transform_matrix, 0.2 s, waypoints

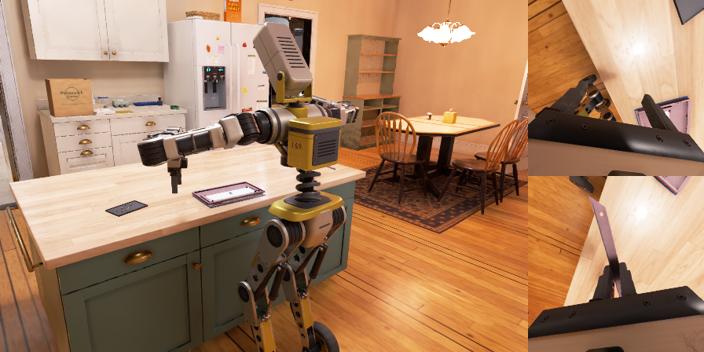R 416 -389 256, 0 0 -100, 79 62 0, 14. L 367 316 141, 1 0 -100, 80 -59 1, 97. Base. Camera -898 962 620, 72 -63 -30, -65 -76 2
right matrix: -0.618 0.786 -0.003 0.416 0.786 0.618 -0.003 -0.389 0.000 -0.005 -1.000 0.256; gripper: 0.014
left matrix: 0.594 0.804 0.011 0.367 0.804 -0.594 0.000 0.316 0.006 0.009 -1.000 0.141; gripper: 0.097
base: 0.000 0.000 0.000

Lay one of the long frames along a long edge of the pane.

right matrix: -0.627 0.779 0.001 0.421 0.779 0.627 -0.006 -0.383 -0.005 -0.002 -1.000 0.256; gripper: 0.000
left matrix: 0.583 0.812 0.011 0.362 0.812 -0.583 0.000 0.322 0.006 0.009 -1.000 0.141
base: 0.000 0.000 0.001
